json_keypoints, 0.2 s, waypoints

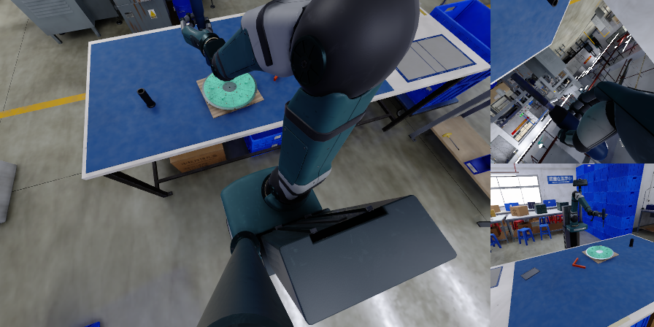R 632 88 398, 91 -42 3, 42 91 0, 22, tips 16 30 123, 21 67 125, 5 67 124. Base. Camera -7 155 725, 34 -12 -93, -33 -95 0
{"arm": {"points": [522.8, 138.8, 394.3, 622.8, 69.2, 398.3, 640.6, 107.6, 398.1], "thumb": [16.3, 29.7, 123.2], "index": [20.9, 66.8, 124.8], "middle": [4.6, 67.4, 124.3]}, "base": [0.0, 0.0, 0.000]}

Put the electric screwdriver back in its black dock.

{"arm": {"points": [522.2, 141.7, 394.6, 625.9, 79.7, 398.5, 637.2, 104.8, 398.4], "thumb": [17.9, 52.6, 115.2], "index": [20.0, 49.9, 118.7], "middle": [4.5, 60.1, 122.0]}}
